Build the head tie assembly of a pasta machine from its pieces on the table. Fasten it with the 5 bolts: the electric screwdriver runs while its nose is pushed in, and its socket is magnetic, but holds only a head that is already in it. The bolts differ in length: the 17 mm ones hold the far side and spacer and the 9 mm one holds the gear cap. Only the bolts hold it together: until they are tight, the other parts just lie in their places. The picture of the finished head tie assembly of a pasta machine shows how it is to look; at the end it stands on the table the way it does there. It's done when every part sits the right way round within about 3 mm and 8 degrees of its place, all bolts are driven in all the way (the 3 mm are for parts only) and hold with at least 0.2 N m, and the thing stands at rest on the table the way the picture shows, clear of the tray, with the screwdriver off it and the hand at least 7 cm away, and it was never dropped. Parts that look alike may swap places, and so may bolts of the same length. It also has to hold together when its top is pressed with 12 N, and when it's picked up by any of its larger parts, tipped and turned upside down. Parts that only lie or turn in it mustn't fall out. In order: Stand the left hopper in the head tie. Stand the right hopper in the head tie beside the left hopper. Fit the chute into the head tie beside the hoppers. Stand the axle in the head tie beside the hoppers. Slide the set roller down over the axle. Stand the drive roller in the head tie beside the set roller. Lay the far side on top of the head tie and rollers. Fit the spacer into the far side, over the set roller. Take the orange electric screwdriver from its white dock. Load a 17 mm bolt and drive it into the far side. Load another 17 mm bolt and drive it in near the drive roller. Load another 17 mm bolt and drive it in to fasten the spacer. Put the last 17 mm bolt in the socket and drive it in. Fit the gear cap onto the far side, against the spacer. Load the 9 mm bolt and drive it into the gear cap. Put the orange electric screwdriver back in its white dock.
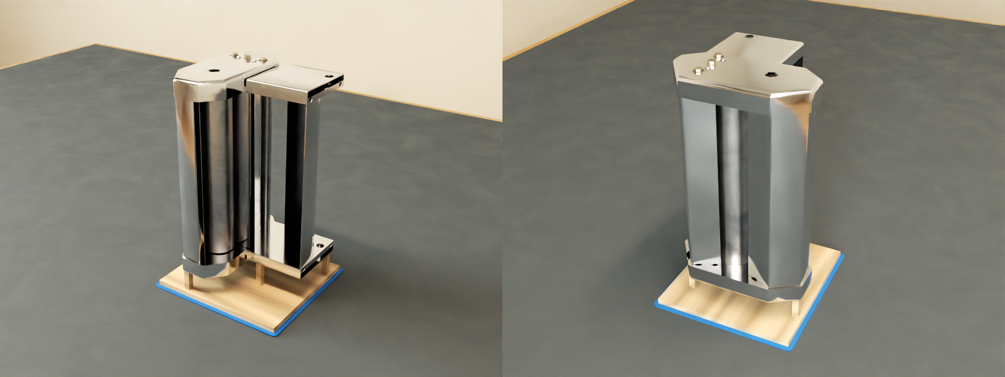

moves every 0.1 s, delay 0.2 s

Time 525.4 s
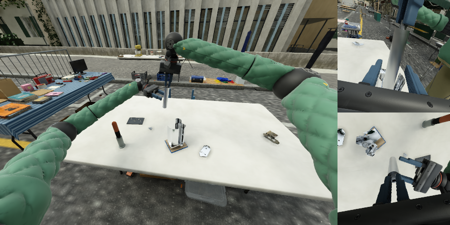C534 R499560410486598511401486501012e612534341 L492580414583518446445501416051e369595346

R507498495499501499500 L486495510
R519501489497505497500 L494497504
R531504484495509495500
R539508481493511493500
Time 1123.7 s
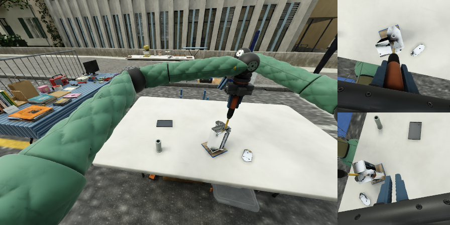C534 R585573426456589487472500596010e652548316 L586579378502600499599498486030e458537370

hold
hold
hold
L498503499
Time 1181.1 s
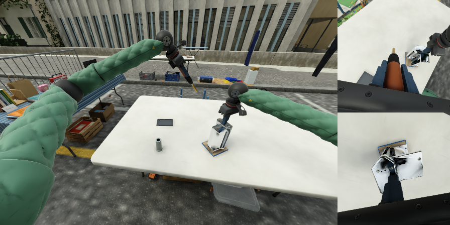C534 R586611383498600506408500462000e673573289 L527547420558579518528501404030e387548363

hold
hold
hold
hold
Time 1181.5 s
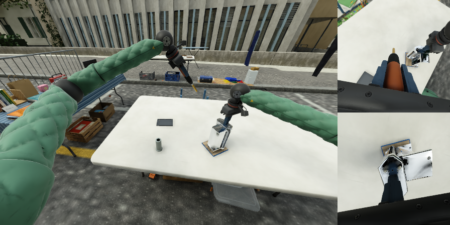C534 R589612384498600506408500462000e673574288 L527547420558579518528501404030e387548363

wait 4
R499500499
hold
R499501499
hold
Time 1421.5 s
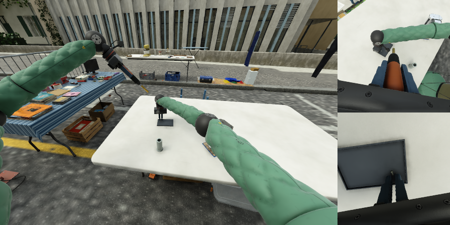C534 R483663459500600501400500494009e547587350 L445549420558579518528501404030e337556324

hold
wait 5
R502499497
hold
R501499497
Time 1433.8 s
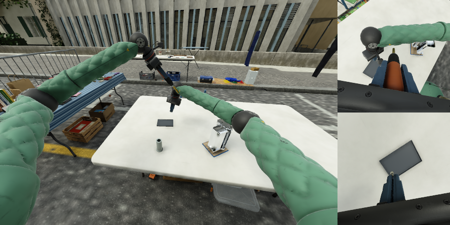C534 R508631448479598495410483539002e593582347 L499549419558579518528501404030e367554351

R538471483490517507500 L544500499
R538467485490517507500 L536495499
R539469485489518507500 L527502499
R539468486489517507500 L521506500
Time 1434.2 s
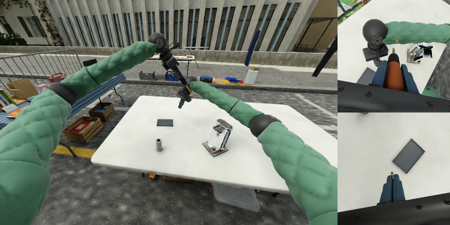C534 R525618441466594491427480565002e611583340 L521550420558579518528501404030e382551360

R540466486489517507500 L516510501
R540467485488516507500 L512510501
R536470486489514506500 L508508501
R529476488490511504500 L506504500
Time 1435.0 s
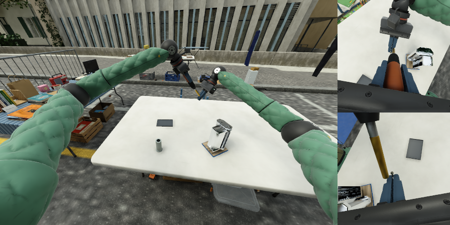C534 R555594431444582484466495594002e635581327 L533557421558579518528501404030e391554364

R505496497498502500500 L500498498
R505495497499502500500
hold
hold
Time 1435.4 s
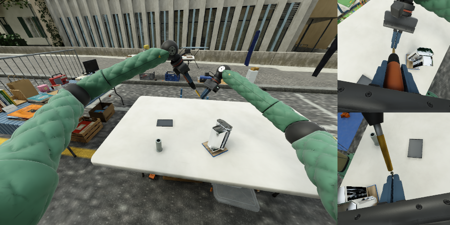C534 R559592429442580483471500596002e638581325 L534557421559579518528501404030e392554364

R499499499
hold
hold
hold
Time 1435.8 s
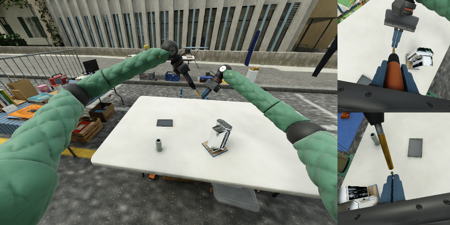C534 R560591429442579483472500596002e638580325 L534558421558579518528501404030e392554364

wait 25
R498498499
R496497499
R495496499
R496495498
R496495498
R497496498
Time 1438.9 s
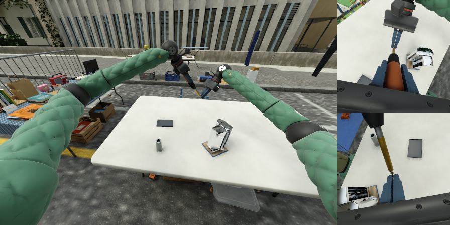C534 R559591429442579483472500596002e638580325 L534558421558579518528501404030e392554364

R497496498
R497496497
R497496497
R498495498
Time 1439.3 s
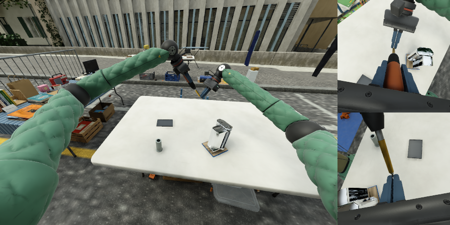C534 R558590429442580483472500596002e637580326 L534557421558579518528501404030e392554364

hold
R497496499
R496496499
R496495498
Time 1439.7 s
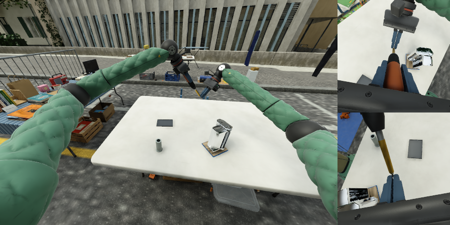C534 R558589429442580483472500596002e638580326 L534557421559579518528501404030e391554364

R497495497
R497494497
hold
hold
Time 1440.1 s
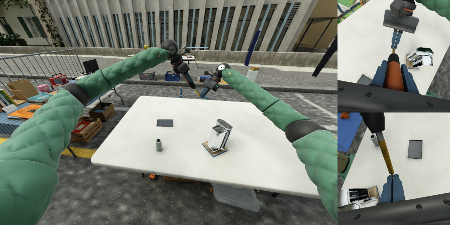C534 R557589429442580483472500596002e637580326 L534557421559579518528501404030e391554364

hold
R499497499
R499498499
hold
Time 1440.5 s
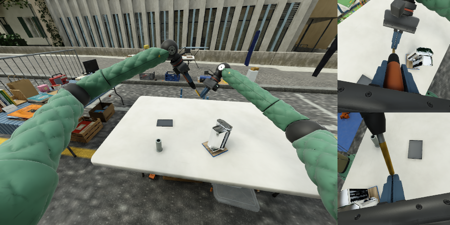C534 R557589429442580483472500596001e637579326 L533557421559579518528501404030e391554364

R499498498
hold
hold
hold
hold
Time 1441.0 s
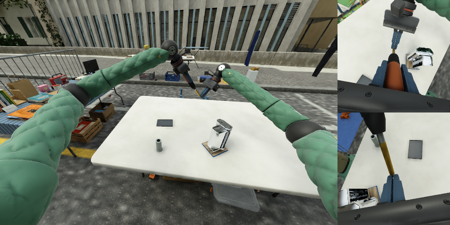C534 R557589429442580483472500596002e637580326 L534557421559579518528501404030e392554364

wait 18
R499499499500500501515
R499499499500500501508
hold
hold
R501498499
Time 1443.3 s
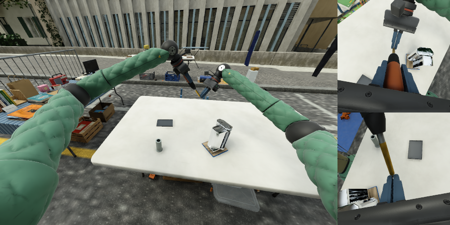C534 R557589429442579483472500596008e637580326 L534558421558579518528501404030e392554364

R505494500
R509488501
R511486502
R511486502
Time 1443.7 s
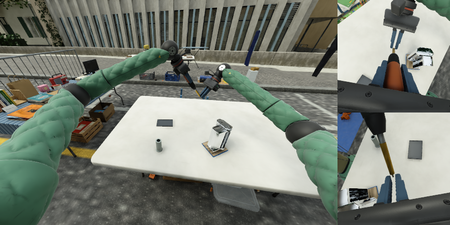C534 R558589429441579483472500596010e638580326 L534558421559579518528501404030e392554364

R507491501
R502496499
hold
hold
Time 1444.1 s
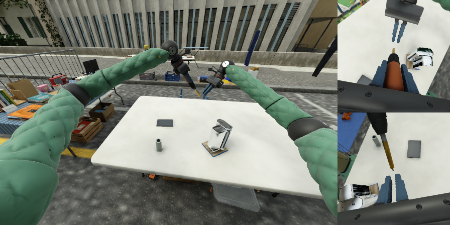C534 R562584430441579483472500596010e638577326 L534558421558579518528501404030e392554364

hold
hold
hold
hold
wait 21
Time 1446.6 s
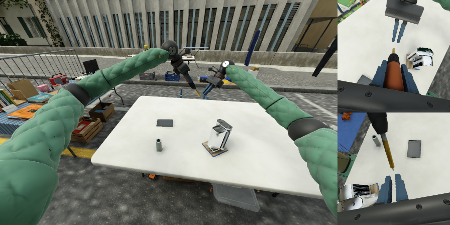C534 R562584430441579483472500596010e638577326 L534558421558579518528501404030e392554364

hold
hold
hold
hold
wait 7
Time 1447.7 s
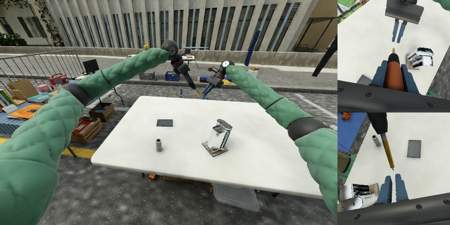C534 R562584430441579483472500596010e638577326 L534558421558579518528501404030e392554364

hold
hold
hold
hold
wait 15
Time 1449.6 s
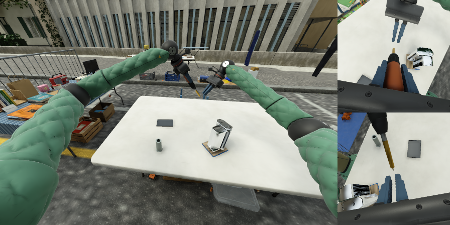C534 R562584430441579483472500596010e638577326 L534558421558579518528501404030e392554364

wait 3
R500497499 L499497498
R505490500 L497491494499499500500
R513480501 L496484489497497501500
R523476500 L508486483493492504500
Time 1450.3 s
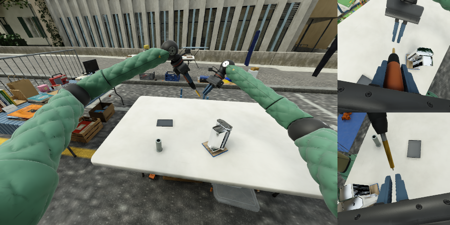C534 R563584430441579483472500596010e638577326 L534557421558579518528501404030e392554364

R533478498 L525495478489487506500
R540486494 L538501475487483507500
R543495491 L543501472486481508500
R536499490 L542502472487481509500e552480510
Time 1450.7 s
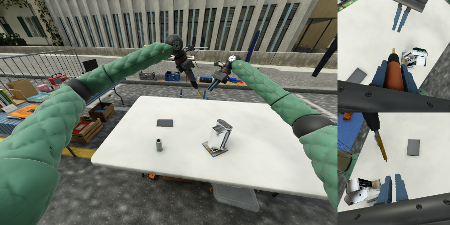C534 R573575430441579483472500596010e642572325 L538554415552584516539493408030e398548366

R525499491 L540505472488480509500
R512499494 L538503471489479509500
R501497497 L538500471490479510500
L539501471490479510500
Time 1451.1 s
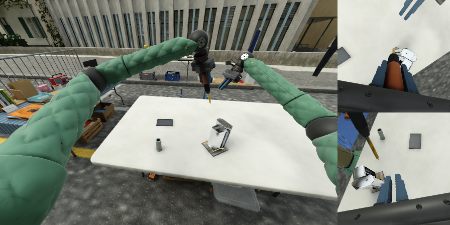C534 R588574427441579483472500596010e647571319 L556555403535593511566483427030e417537370

L540503471491478510500
R499499499 L540504470493478511500
L537503470494479510500
L531504474496481509500
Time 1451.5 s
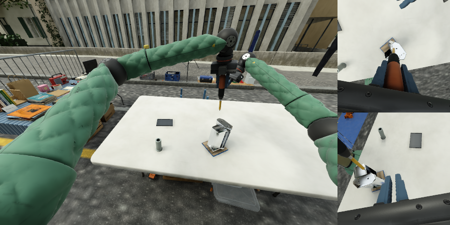C534 R588573426441579483472500596010e648571319 L574557391517598505589487456030e442529370

L523505482497486507500
L515508489498491504500
L507512494499495502500
L502511498
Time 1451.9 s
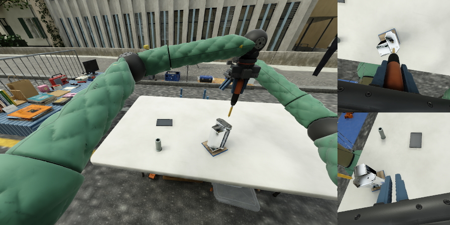C534 R588574426441579483472500596010e647571319 L588560381502600501598498482030e461524367

L500508500
L499505499500500500500
L499502498
L499500498
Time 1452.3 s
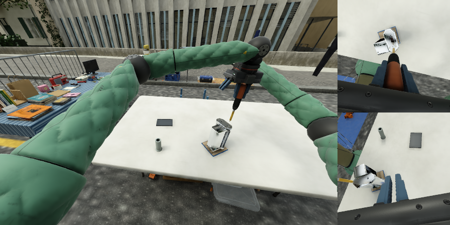C534 R588574426441579483472500596010e647571319 L591566380501600500599499487030e465526367

hold
hold
hold
hold
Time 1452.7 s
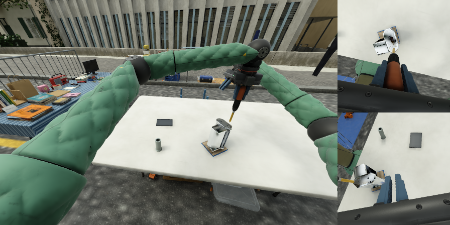C534 R588574426441579483472500596010e647571319 L591568379500600500599500487030e464527367

hold
hold
hold
hold
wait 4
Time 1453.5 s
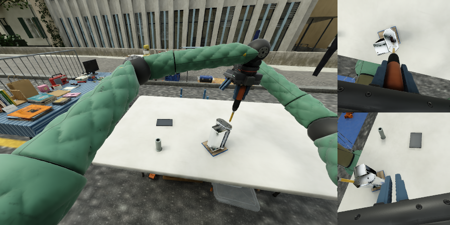C534 R588574426441579483472500596010e647571319 L591568379500600500599500487030e464527367

hold
hold
hold
hold
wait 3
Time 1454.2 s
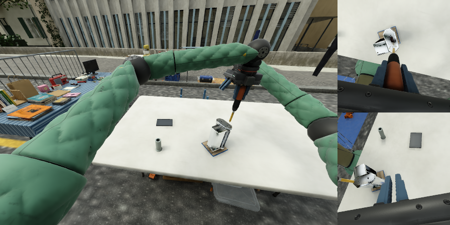C534 R588574426441579483472500596010e647571319 L591567379500600500599500487030e464527367

hold
hold
hold
hold
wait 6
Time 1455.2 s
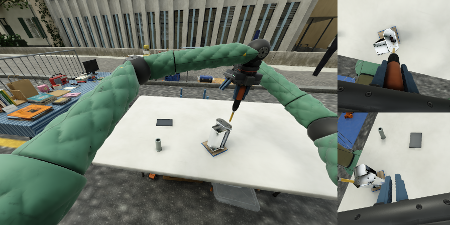C534 R588574426441579483472500596010e647571319 L591568379500600500599500487030e464527367

hold
hold
hold
hold
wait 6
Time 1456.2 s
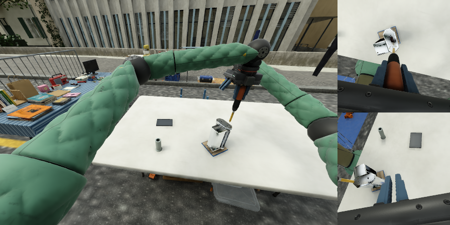C534 R588574426441579483472500596010e647571319 L591568379500600500599500487030e464527367

hold
hold
hold
hold
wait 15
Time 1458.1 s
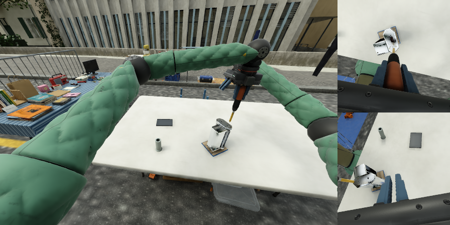C534 R588574426441579483472500596010e647571319 L591568379500600500599500487030e464527367

hold
L498500499
L497505499
L495510498
L495512498
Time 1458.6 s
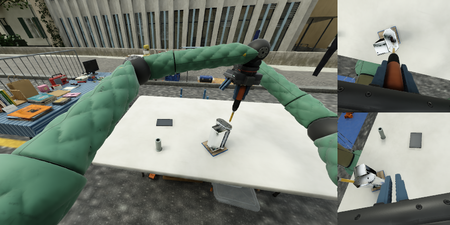C534 R588574426441579483472500596010e647571319 L591568379500600500599500487030e464527367

L496509499
L497503499
hold
hold
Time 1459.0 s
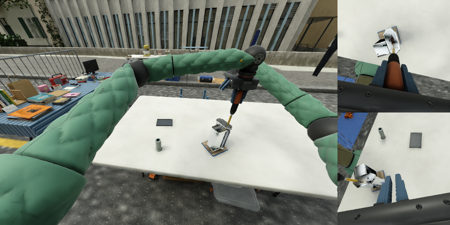C534 R588574426441579483472500596010e647571319 L589574379500600500599500487030e463530368

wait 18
L499498499
hold
hold
L499497499
hold
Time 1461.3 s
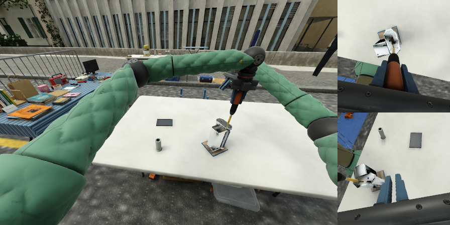C534 R588574426441579483472500596010e647571319 L589574379500600500599500487030e463530368

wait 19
L498498498
hold
L499498499
L499498499
hold
hold
L498498498
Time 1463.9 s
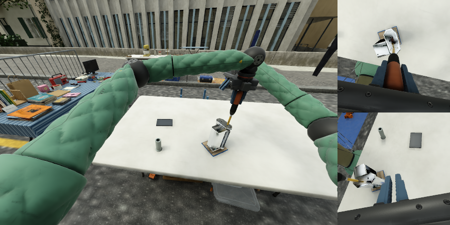C534 R588574426441579483472500596010e647571319 L589574379500600500599500487030e463530368

hold
L498499499
hold
L499498498500500501500
hold
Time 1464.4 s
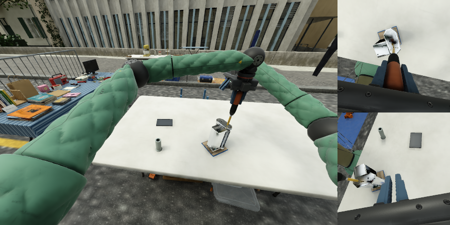C534 R588574426441579483472500596010e647571319 L589575379501600500599499487030e462531368

hold
L498497499
hold
hold
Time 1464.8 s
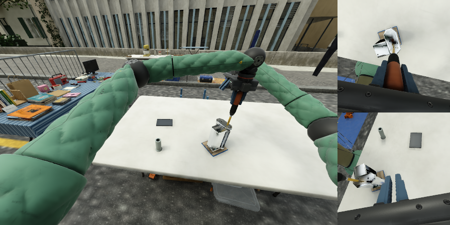C534 R588574426441579483472500596010e647571319 L589575379500600500599500487030e463531368

hold
L498499499
L498501499
L498502499
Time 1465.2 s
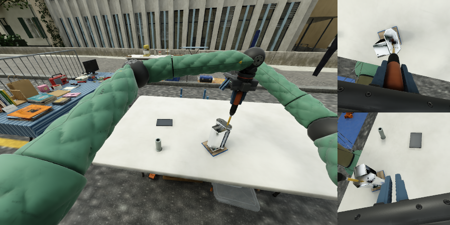C534 R588574426441579483472500596010e647571319 L589575379500600500599500487030e462531368

L498502498
L498503498
L499503499
hold
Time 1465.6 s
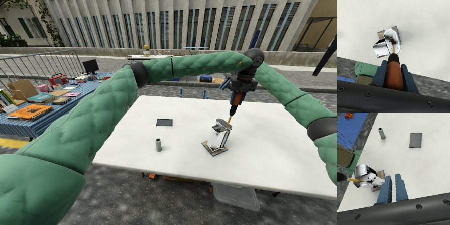C534 R588574426441579483472500596010e647571319 L589576379501600500599499487030e462531368

hold
L498502499
L498503498
hold
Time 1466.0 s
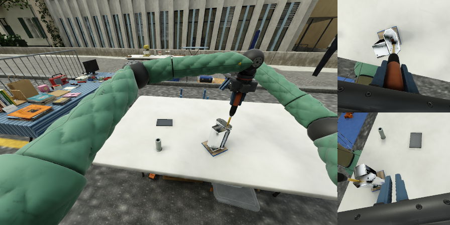C534 R588574427441579483472500596010e647571319 L589576380501600500599499487030e462532368

hold
L498502499
hold
L498503499
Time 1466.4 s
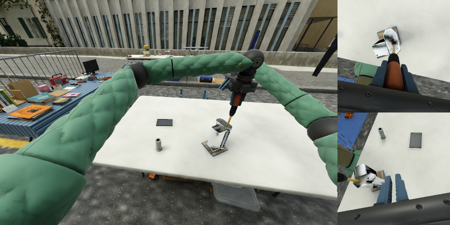C534 R588574427441579483472500596010e647571319 L589576379501600500599499487030e462532368

hold
hold
hold
hold
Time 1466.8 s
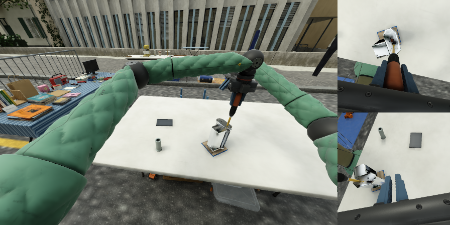C534 R588574427441579483472500596010e647571319 L589577380501600500599499487030e462532369

L498503498
hold
hold
L498503499
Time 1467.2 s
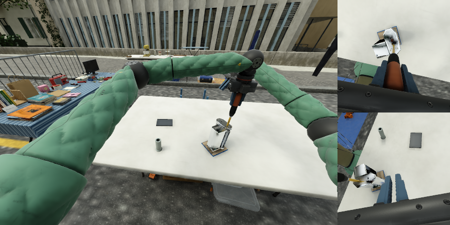C534 R588574427441579483472500596010e647571319 L589577379501600500599499487030e462532369

hold
hold
hold
hold
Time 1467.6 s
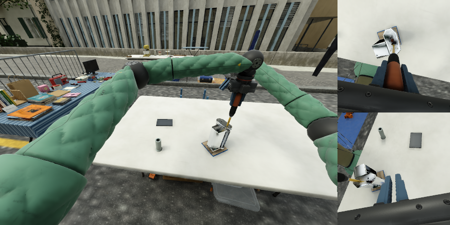C534 R588574427441579483472500596010e647571319 L589577380501600500599499487030e462532369

L498503499
hold
hold
hold
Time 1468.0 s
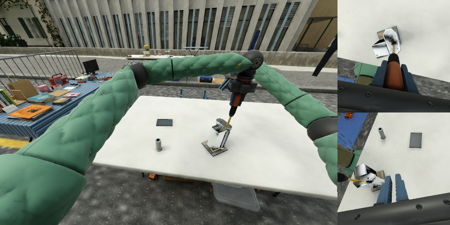C534 R588574427441579483472500596010e647571319 L589577380501600500599499487030e462532369

hold
hold
L498503498e507503500
hold
